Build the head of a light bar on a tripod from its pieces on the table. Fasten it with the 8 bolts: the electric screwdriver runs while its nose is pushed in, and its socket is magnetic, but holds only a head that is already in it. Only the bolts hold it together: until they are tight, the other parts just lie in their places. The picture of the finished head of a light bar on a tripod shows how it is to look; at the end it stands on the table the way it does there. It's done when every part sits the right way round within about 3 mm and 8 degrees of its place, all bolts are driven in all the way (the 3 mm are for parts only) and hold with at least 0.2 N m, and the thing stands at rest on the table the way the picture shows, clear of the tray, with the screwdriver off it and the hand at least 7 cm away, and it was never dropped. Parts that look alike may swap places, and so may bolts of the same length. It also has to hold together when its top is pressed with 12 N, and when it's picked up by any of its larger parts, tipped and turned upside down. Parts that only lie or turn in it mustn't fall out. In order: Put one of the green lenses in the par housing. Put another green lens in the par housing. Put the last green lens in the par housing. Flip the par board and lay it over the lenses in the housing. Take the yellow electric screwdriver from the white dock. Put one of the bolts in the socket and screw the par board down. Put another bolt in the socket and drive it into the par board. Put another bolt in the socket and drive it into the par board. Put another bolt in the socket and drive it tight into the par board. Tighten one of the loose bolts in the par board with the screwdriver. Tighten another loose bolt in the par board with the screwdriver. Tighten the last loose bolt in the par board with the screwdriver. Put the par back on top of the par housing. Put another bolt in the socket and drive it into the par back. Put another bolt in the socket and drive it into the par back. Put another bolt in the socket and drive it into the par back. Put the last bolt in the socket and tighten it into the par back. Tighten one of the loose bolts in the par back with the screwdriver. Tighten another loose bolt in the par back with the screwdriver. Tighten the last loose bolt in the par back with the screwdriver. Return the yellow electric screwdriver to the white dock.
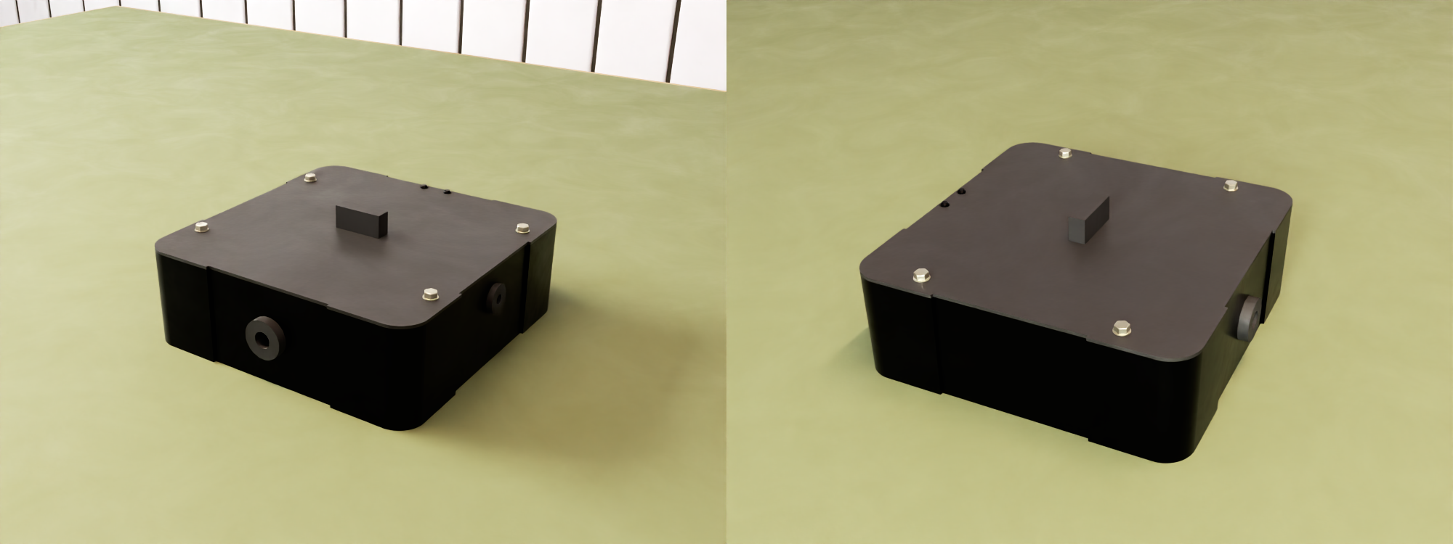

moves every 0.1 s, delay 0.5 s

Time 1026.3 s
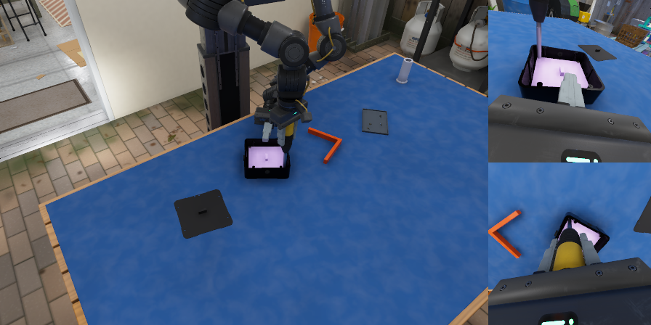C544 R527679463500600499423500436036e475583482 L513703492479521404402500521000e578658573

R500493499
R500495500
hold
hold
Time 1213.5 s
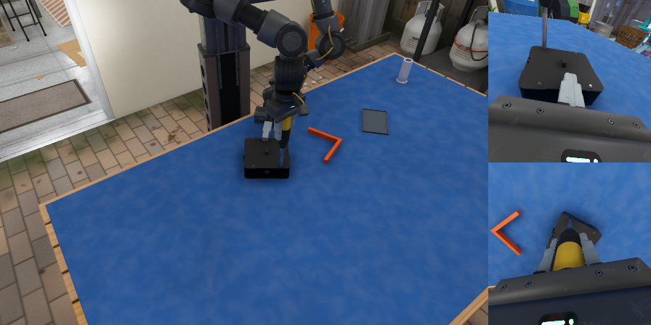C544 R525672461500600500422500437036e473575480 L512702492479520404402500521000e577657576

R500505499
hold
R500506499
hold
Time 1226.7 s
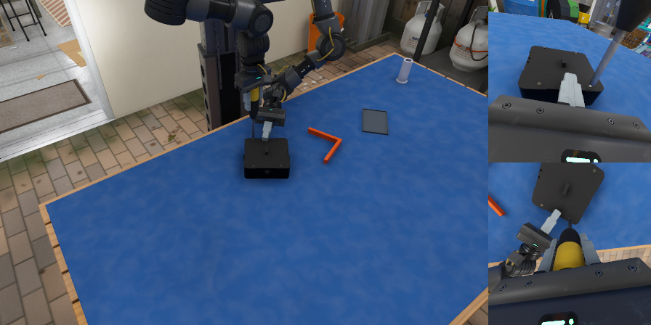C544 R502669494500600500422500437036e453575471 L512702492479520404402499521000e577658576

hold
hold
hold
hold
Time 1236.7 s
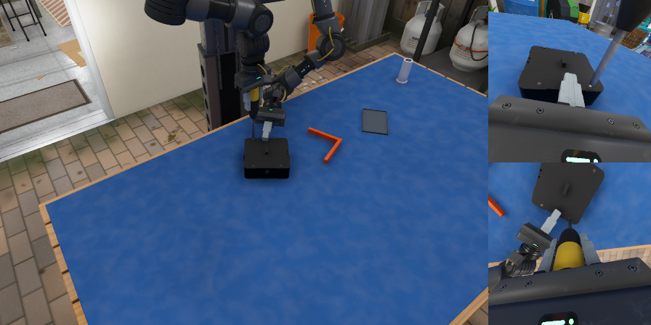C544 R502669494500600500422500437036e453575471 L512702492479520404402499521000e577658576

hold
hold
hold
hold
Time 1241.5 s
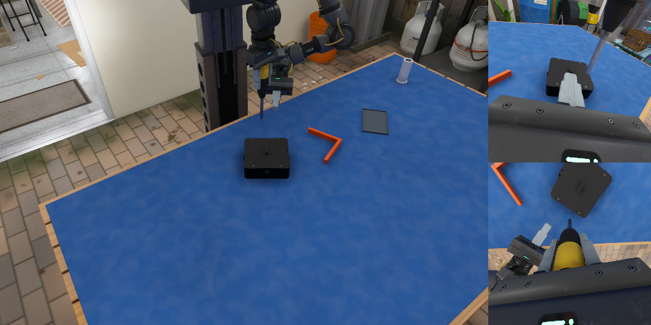C544 R518652510500600500436500423036e466558480 L529682521497523403400500503000e588655602

R500498502 L500500501 B456497567
R495499496500501500500 L496500496500501500500 B461498559
R492500490501502500500 L493501491500503500500e502500491 B467498550
R488500485501504500500 L490500485500504500500 B475499537
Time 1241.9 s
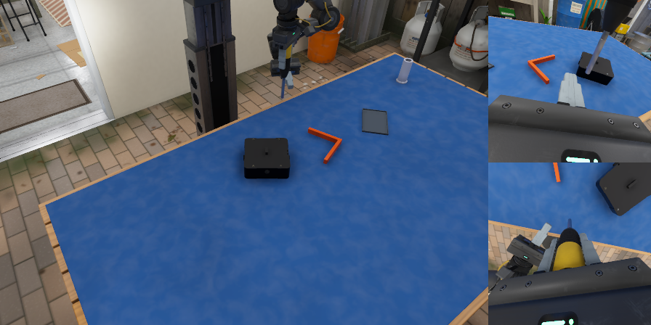C544 R533652538500600500456500410036e489559502 L540682551520523405402500479000e577655648

R486500483501505500500e487497486 L488500482500505500500 B485499522
R484500480500506500500 L487500479500506500500 B495499509
R486500482500506500500 L489501481501506500500 B504500508
R492500489 L494501489 B511500518
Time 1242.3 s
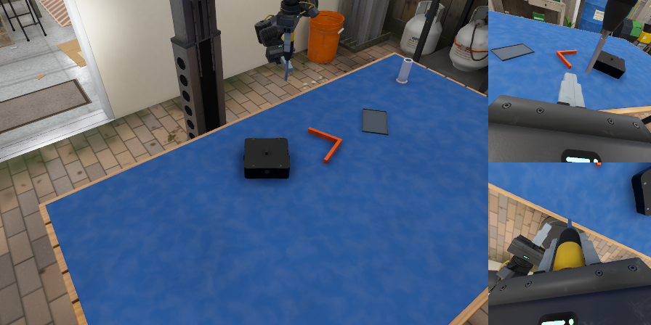C544 R535652563500600500472500404036e499559520 L540682578536523409407500463000e560656678

R503500501500500501500 L502501501500500500500 B517500531
R511499511500496501500 L508501511500497500500 B523500543
R514499516500495501500 L511500516500495500500 B529501554
R514499516500495500500 L511500516500495500500e497499508 B533502564
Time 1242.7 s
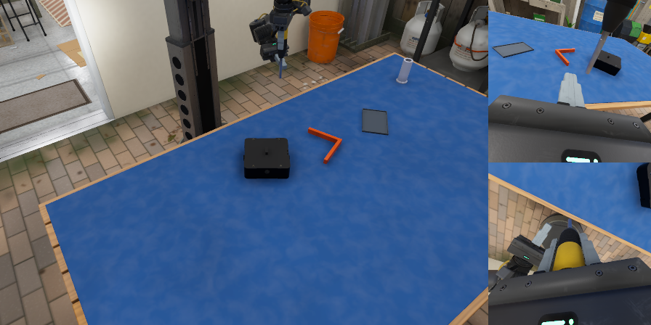C544 R529652562501600500469500405036e496558517 L535681576533523408406500466000e557656680

R512500513500495500500 L509501515500495500500 B537502570
R508499511500496500500 L507500512500496500500 B541502574
R505499509500497500500 L503500509500497500500 B544503579
R504499509500497499500 L503500508499497500500 B544503583
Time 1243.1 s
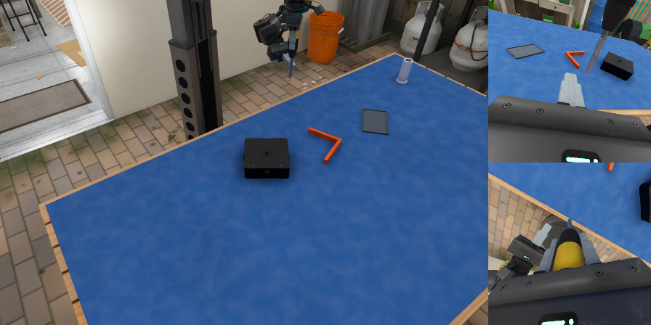C544 R547652568500600500483500402036e519558520 L551681583546523414412500453000e558656687

R503499508 L502500508 B544503582
L500500505500499500500 B543503581
L499500501 B541503577
R498498497500501500500 L498499497 B539503573
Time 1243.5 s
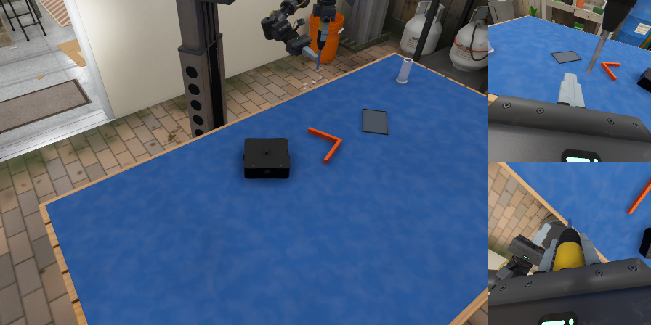C544 R580652587500600501513501401036e559558532 L579682603570523432430500429000e558656701

R498498494500502500500 L499499494500501500500 B535503564
R498498491500503500500 L499499491500503500500 B531502556
R498499488500503500500 L500499488500504500500 B525502545
R498498484500504500500 L500499485500505500500 B520501535
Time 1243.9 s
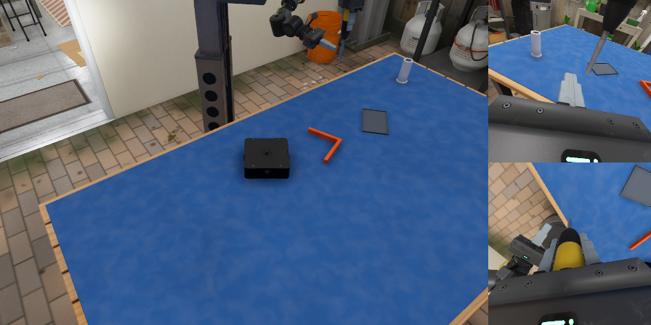C544 R602652607500600501534500406036e596558551 L597682622583523449447500415000e555656714

R498498481500505500500 L500499483500505500500 B513501523
R498498480500505500500 L501499481500505499500e512498494 B506501511
R497499479500505500500 L500499481500505499500
R497498482500505500500 L500499483500505500500
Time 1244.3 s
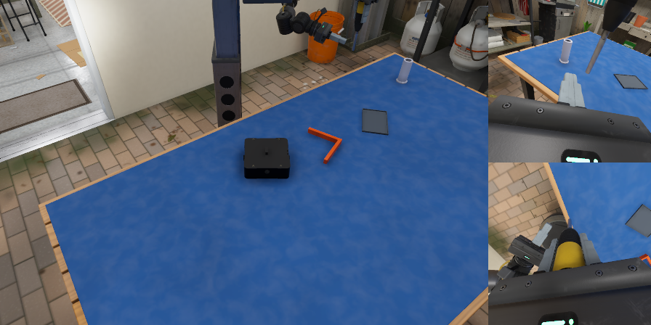C544 R616652621500600501546501411036e620558565 L610682635589523460459500409000e553656722

R498498488 L500500489
R500499495500501500500 L501500495500502500500
R501499499 L500500499
hold
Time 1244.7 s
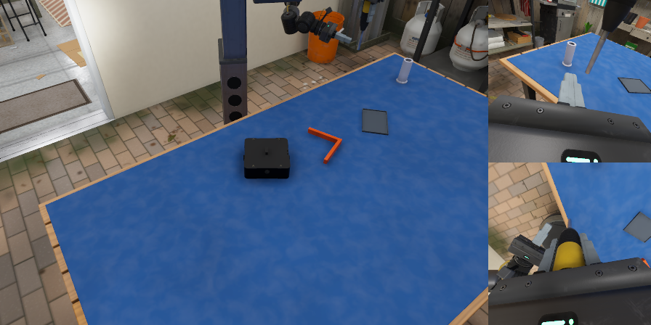C544 R619652617500600501543501410036e627559563 L614682632587523457456500410000e556655721

hold
hold
hold
R500499500
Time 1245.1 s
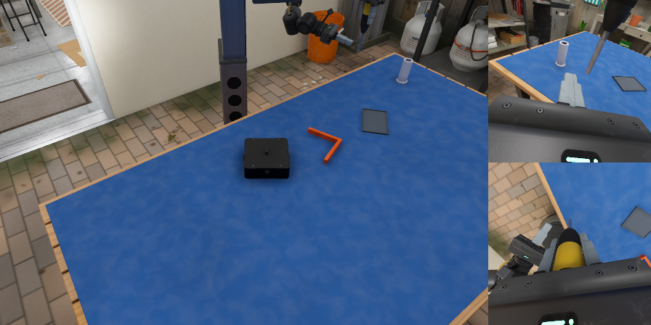C544 R619652615500600501542501409036e627559560 L614682629586523455454500411000e558655720

B500500500
hold
hold
hold
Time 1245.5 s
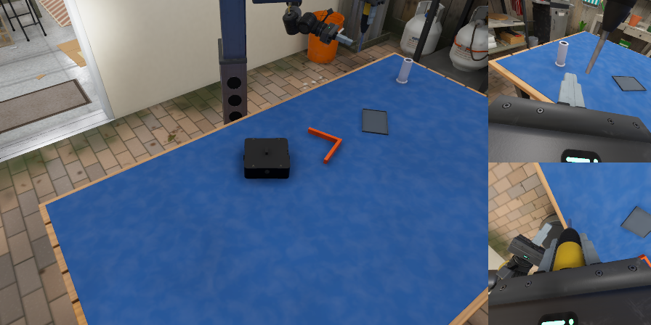C544 R619652615500600501542501409036e627559560 L614682629586523455454500411000e558655720

hold
hold
hold
hold
hold
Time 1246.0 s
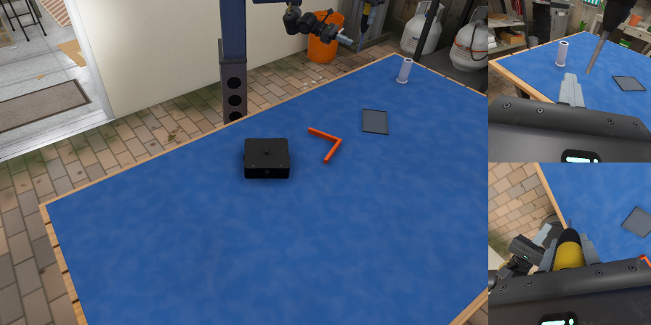C544 R619652615500600501542501409036e627559559 L614682629586523455454500411000e558655720

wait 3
R503498500 L500500504501500502500
R509498499 L500501511503500505500
R521498497 L500502523505500510500
R534498495 L500505537508500517500
R544496494 L500506547511500522500e519463548
R548495494 L500504551513501525500
R545495494 L499503548512501523500
R535496494 L498503540510500518500e535436538
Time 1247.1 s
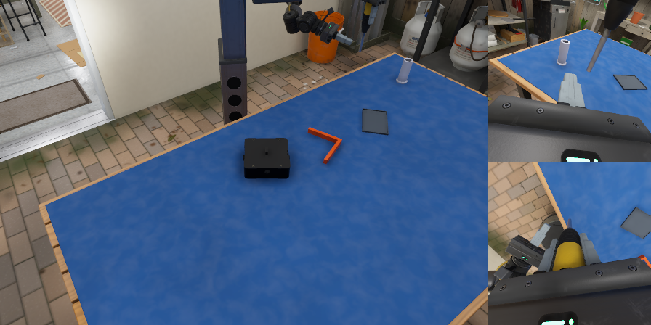C544 R623652614500600501542501409036e627559558 L614682634584531456454500411000e559653725

R528496495 L496503532508500515500
R526496494 L496503530507500514500
R528496494 L496503533508500516500e539436506
R529496496 L497504537509500517500
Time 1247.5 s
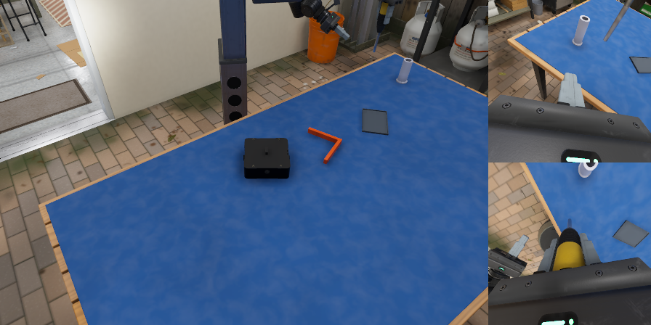C544 R640651612499600501541501409036e627558557 L614684651571559462453499412000e568633746

R531496496 L499504541510500518500
R532498496499500499500 L497504544511500521500e526449493
R533501496 L495503552513500524500
R527508497 L494502556514499526500
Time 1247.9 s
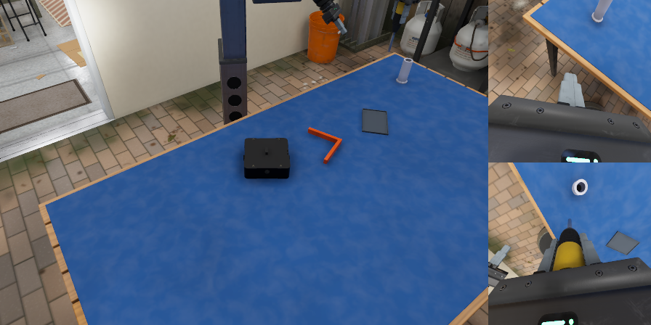C544 R654649609499600501541501409036e627558559 L612685666555578470453499412000e582610753

R517515498 L494502555514499526500
R508521500 L496501544512499521500
R502525499500500500500 L497500531508500515500
R500528499 L498500517505500509500
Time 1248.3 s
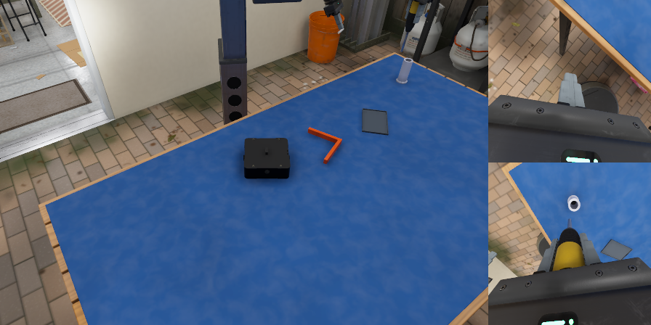C544 R665649608500600500542500409036e627559566 L612686681535591480453499412000e591589752

R500530500 L499500507
R500531501
R500531501
R500528500
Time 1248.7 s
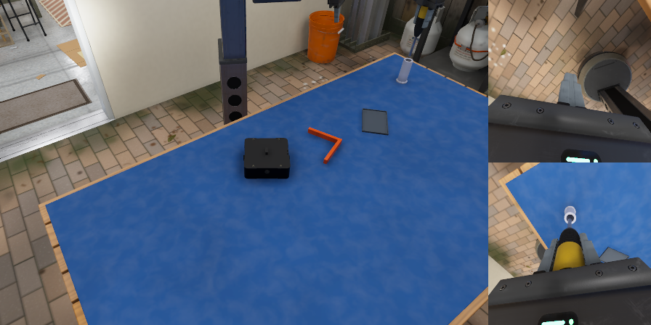C544 R672656607500600500542500409036e627566571 L610687701506600497454500411000e593581751

R499524500
R499518500
R499512501
R499508500
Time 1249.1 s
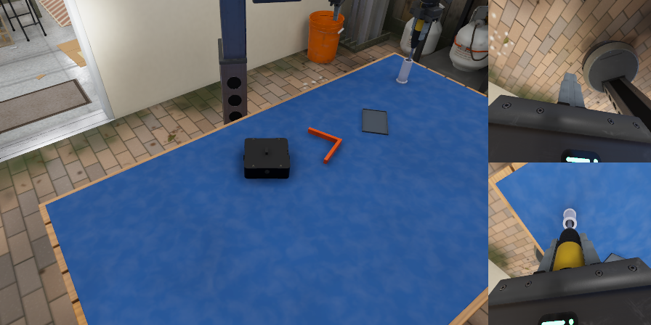C544 R672669607500600500542500409036e627576574 L610687704500600500454500411000e594580751

R499506499
R499507499
R499509499
R499510499
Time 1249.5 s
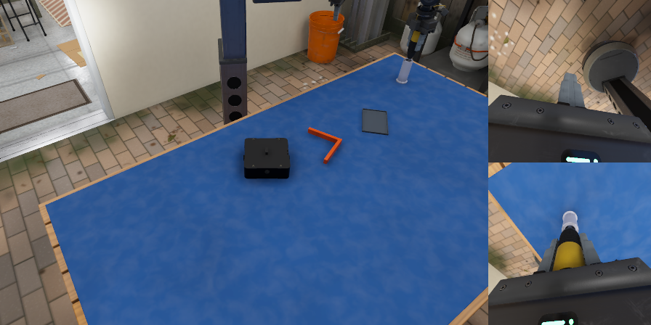C544 R672680607500600500542500409036e626583576 L610687704500600500454500411000e594580750

hold
hold
hold
hold
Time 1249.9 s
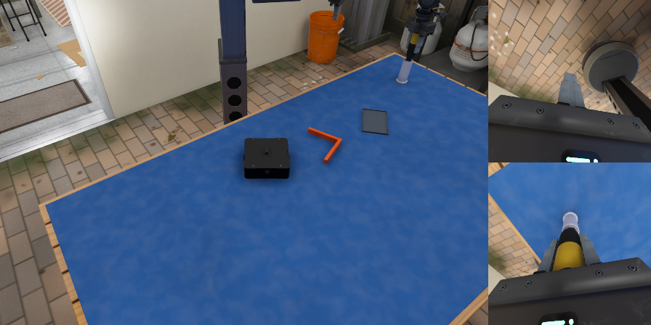C544 R672680607501600500542500409036e626583576 L609687704500600500454500411000e594580750

hold
hold
R499511499499500501522
hold
hold
R500507499
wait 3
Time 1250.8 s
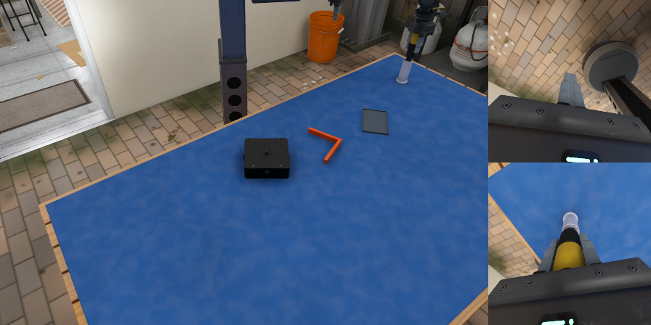C544 R672680608501600500541500409037e625584577 L609687704500600500454500411000e594580750

hold
hold
hold
hold
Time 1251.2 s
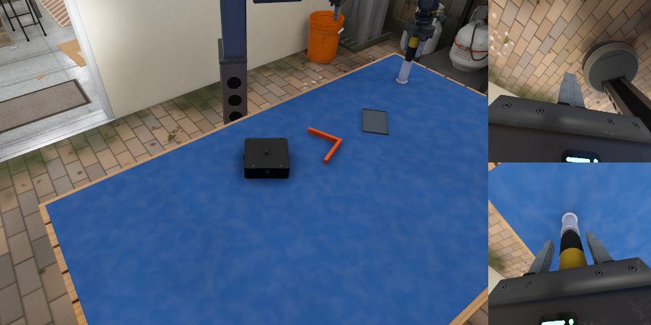C544 R672683607500600500542500409058e625585577 L610687704500600500454500411000e594580751

R499499500 L499499500500500500514
R499497500 L499499500500500500507
R500494500 L500500500500500500513
R501490500
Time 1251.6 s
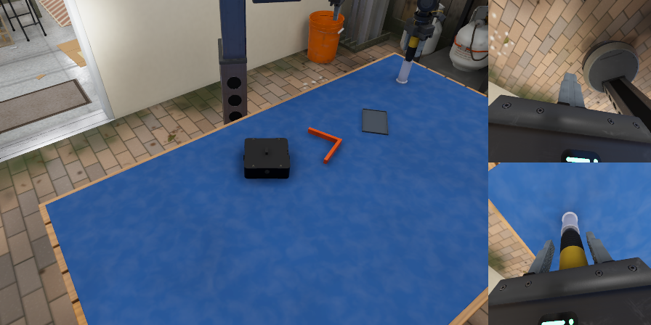C544 R672683607500600500542500409058e625585577 L610687704500600500454500411000e594580751

R501484500 L500500500500500500523
R500476500
R499470500 L499500500500500500522
R499465499
